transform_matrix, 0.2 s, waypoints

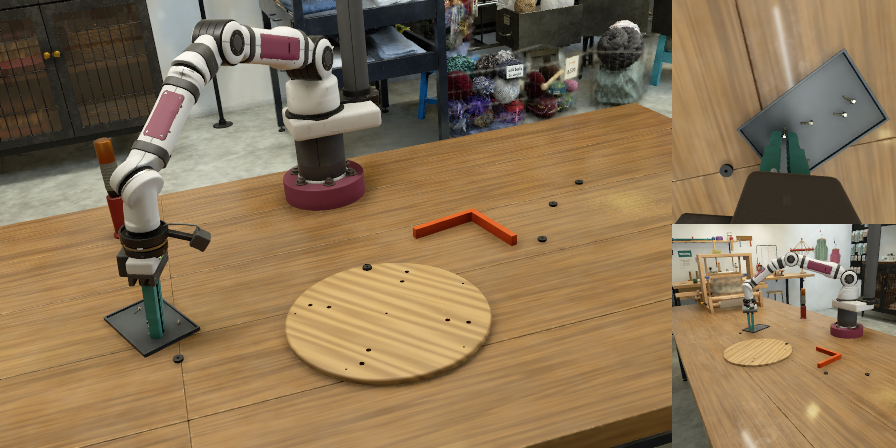R 400 -368 16, -3 -9 -100, -96 30 0, 6. Camera 1395 -280 634, -88 19 -45, 25 96 -10
matrix: -0.295 -0.955 -0.027 0.400 -0.951 0.296 -0.093 -0.368 0.097 -0.002 -0.995 0.016; gripper: 0.006

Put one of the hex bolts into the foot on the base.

matrix: -0.295 -0.955 -0.028 0.399 -0.951 0.296 -0.084 -0.365 0.089 0.002 -0.996 0.021; gripper: 0.000
